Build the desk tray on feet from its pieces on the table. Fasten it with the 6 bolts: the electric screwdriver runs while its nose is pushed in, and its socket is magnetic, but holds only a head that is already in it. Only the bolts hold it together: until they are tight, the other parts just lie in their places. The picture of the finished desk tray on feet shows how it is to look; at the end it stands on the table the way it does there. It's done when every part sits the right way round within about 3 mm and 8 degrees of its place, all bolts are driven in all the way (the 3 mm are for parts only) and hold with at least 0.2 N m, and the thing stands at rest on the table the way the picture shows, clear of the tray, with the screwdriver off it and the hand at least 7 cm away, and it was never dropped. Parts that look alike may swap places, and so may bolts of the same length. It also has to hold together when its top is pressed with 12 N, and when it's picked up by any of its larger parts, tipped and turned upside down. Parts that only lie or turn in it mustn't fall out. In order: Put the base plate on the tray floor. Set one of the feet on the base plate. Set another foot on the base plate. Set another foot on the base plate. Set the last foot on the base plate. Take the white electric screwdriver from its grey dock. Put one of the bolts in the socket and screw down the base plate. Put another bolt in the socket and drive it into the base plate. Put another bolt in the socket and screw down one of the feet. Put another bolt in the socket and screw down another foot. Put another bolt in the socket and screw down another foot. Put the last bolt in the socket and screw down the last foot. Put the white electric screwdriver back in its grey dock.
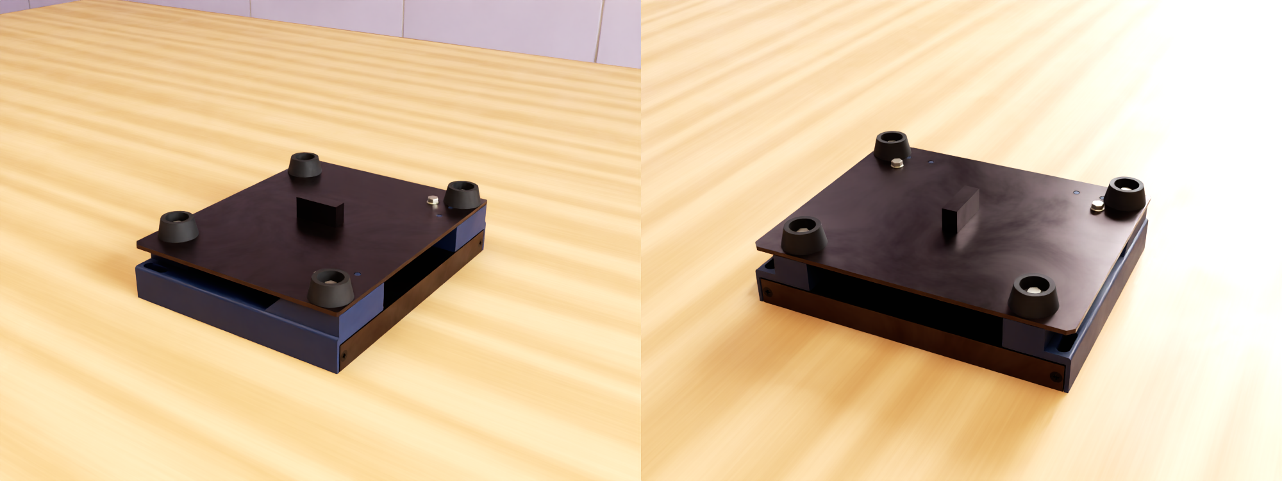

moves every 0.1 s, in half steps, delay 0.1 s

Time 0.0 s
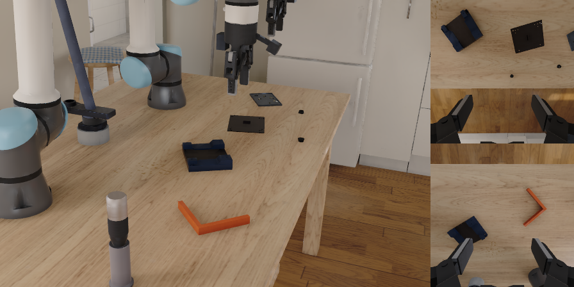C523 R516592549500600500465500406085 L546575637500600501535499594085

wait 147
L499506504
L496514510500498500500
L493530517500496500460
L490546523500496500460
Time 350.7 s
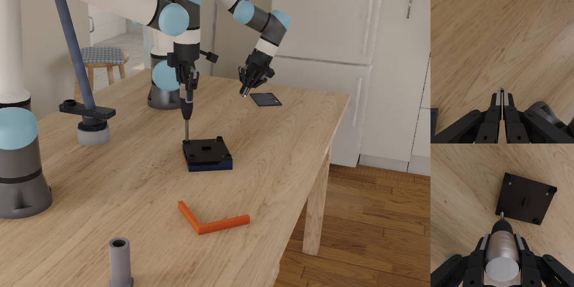C523 R482619615500600499542500409037 L528642699458590487420456459002

L469500401466544499500
L471502400466544499500
L472504401467544501500
L472502401466542502500
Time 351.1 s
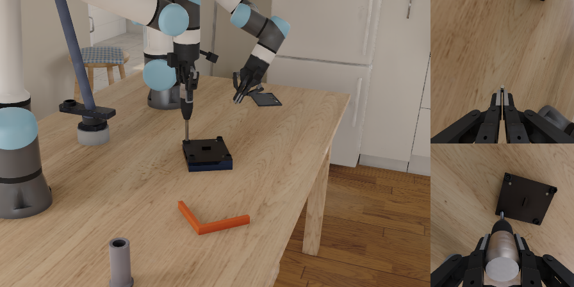C523 R482619615500600499542500409037 L522642678452586482413451500002

L471498403466542502500
L472496401466542502500
L471498400466540502500
L471498400465538504500
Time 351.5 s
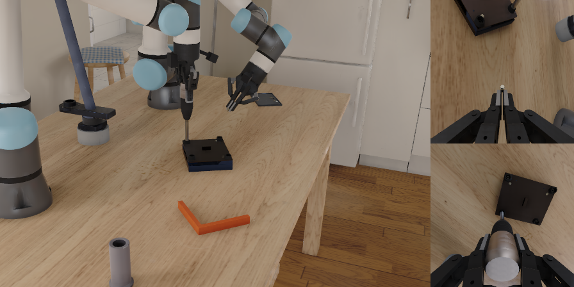C523 R482619615500600499542500409037 L515642656444580479420455539002

L469498399465538504500
L469498399465538504500
L471498400465538504500
L472500401466536505500
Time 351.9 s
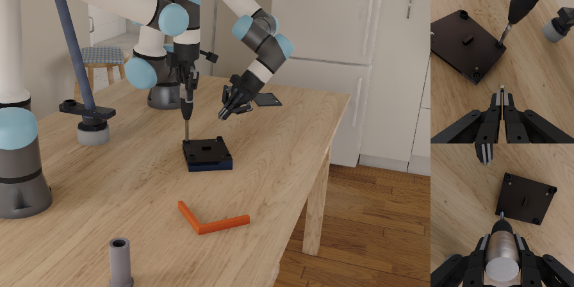C523 R482619615500600499542499409037 L508641634436573478438466570002

L472504404468534506500
L472512420472528505500
L472522435476522503500
L471530454483514504500
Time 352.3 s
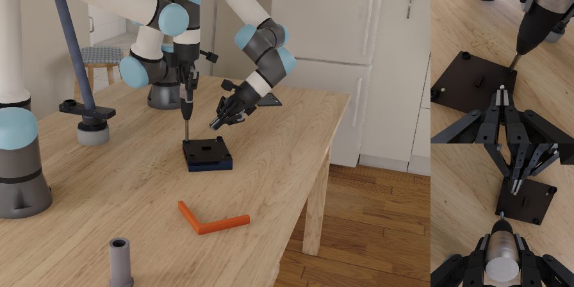C523 R481619615500600499542499409037 L502643615428567480458482589002

L477534472490508502500
L483530486
L490522494
L493512499
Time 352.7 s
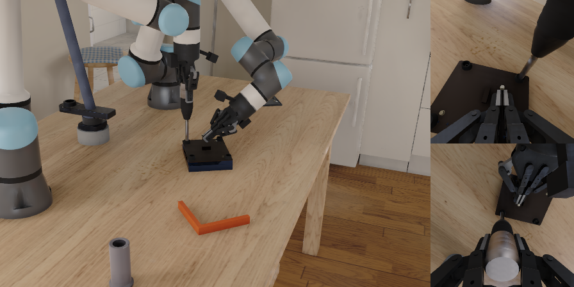C523 R482619615500600499542500409037 L497649610426564480464487592002

hold
L498502499
hold
L500500500
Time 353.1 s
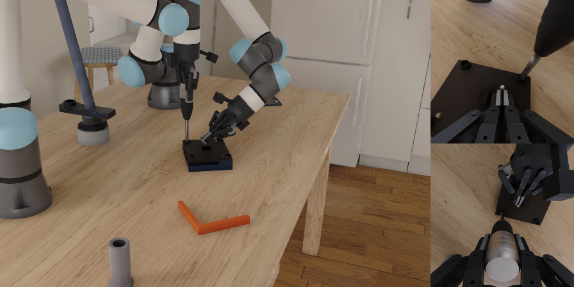C523 R482619615500600499542500409037 L497650610426564480463487592002

hold
L500502500
L500508500
L500510500499500502500
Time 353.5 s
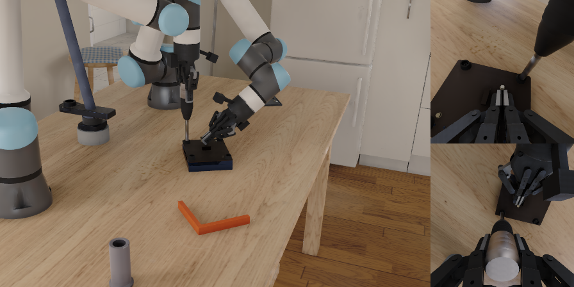C523 R482619615500600499542500409037 L497651610426564480463487592002

L500510500
L500508500
hold
hold
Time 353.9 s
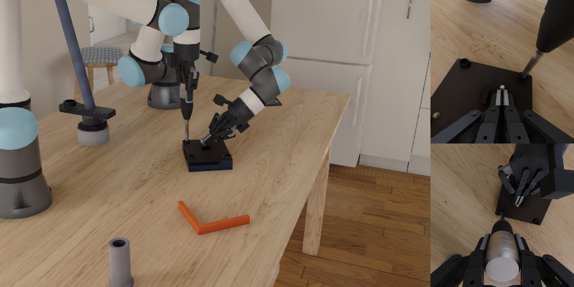C523 R482619615500600499542500409037 L497652610426563479464488592002

hold
hold
hold
hold
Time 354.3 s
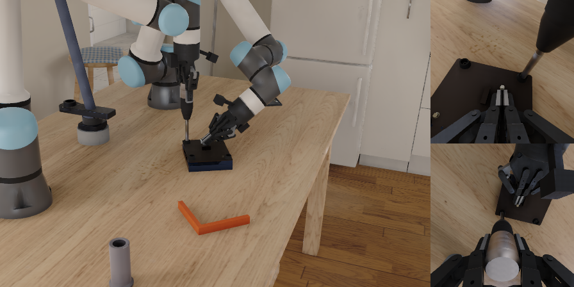C523 R482619615500600499542500409037 L497652610426563479464488592002

hold
hold
hold
hold
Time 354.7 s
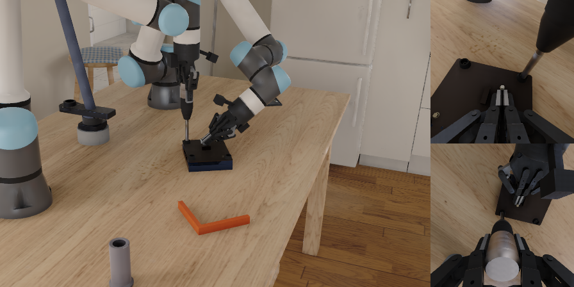C523 R482619615500600499542500409037 L497652610426563479464488592002

hold
hold
hold
hold
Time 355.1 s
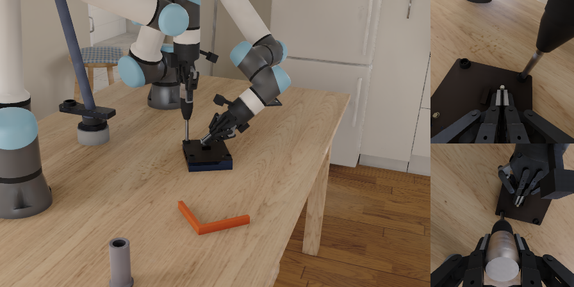C523 R482619615500600499542500409037 L497652610426563479464488592002

hold
hold
hold
hold
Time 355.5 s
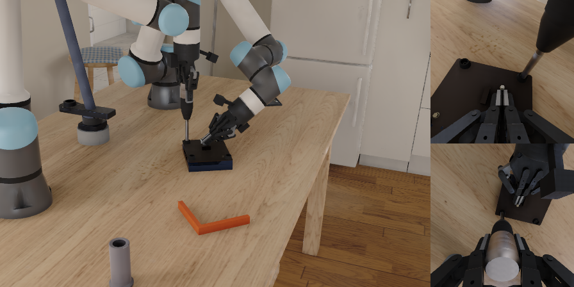C523 R482619615500600499542500409037 L497652610426563479464488592002

hold
hold
hold
hold
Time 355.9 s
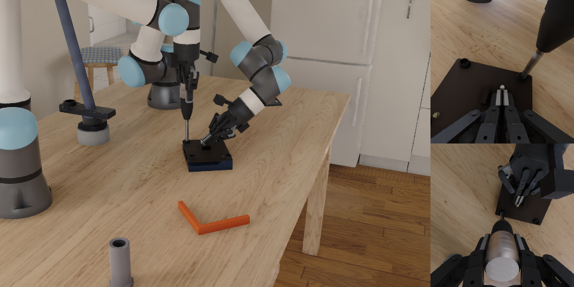C523 R482619615500600499542500409037 L497652610426563479464488592002

hold
hold
hold
hold
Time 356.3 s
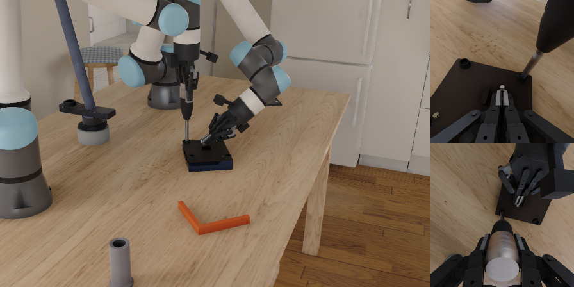C523 R482619615500600499542500409037 L497652610426563479464488592002

hold
hold
hold
hold
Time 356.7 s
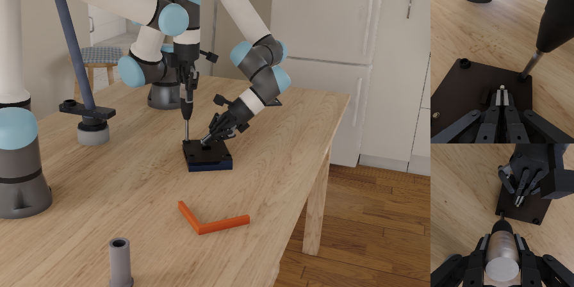C523 R482619615500600499542500409037 L497652610426563479464488592002

hold
hold
hold
hold
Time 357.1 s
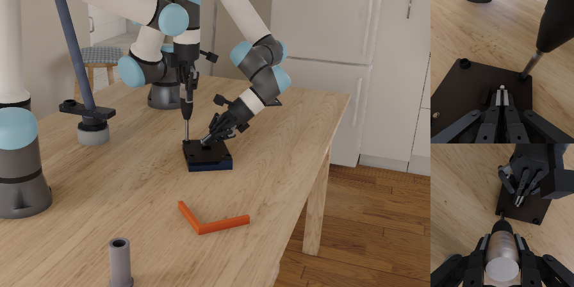C523 R482619615500600499542500409037 L497652610426563479464488592002

hold
hold
hold
hold
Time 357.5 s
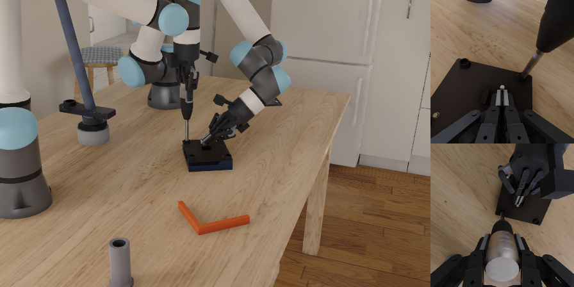C523 R482619615500600499542500409037 L497652610426563479464488592002

R498512499
R498506499
R498496499
R501484498
